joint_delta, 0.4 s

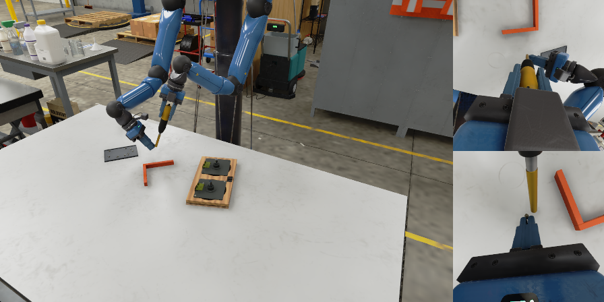R joints 3 25 63 32 -102 64, 539 -127 46, -20 53 -82, 91 41 5, 2. L joints -27 18 108 7 -104 52, 522 -40 212, 28 -28 -92, 33 -87 36, 31. Torso joints 687. Base. Camera 1494 615 791, -78 -30 -55, -37 93 1

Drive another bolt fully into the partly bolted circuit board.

R497499486503515544498 L499497496500508500469 B500500500
